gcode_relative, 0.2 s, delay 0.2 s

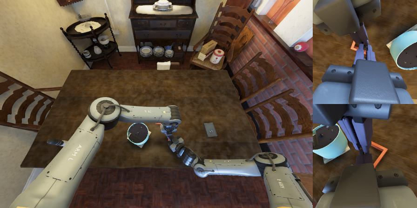R 389 -83 102, 74 51 -45, 57 -82 0, 4. L 401 -75 132, 0 0 -100, -9 100 0, 11. Base. Head 0 62. Camera 224 0 879, 47 0 -88, 0 -100 0

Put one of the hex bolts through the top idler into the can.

T1 G91 G1 X0.0 Y0.0 Z0.0 A0.0 B0.0 C0.0 S0.0
T2 G91 G1 X0.0 Y-0.5 Z-0.7 A0.5 B0.0 C0.0 S0.0
